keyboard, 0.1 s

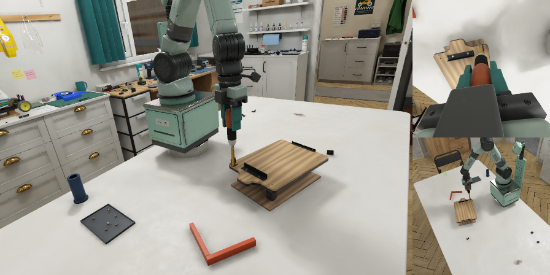R 55 285 717, 0 100 0, -58 0 81, 34. Camera 517, -3 41 91, 100 8 0

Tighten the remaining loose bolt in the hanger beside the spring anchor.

> x34
